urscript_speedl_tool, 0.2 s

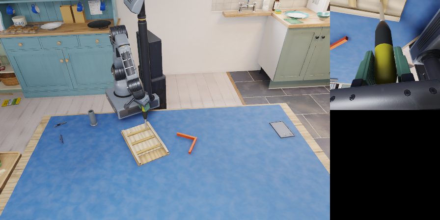R -147 879 1176, 19 96 22, -75 -1 66, 32. Base. Camera 1085, -2 61 79, 100 3 0

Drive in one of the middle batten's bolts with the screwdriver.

speedl(in_tool([-0.004, 0.000, -0.018, -0.02, 0.01, -0.01]), a=5)
rq_move(255)
set_base([0.000, 0.000, 0.00])
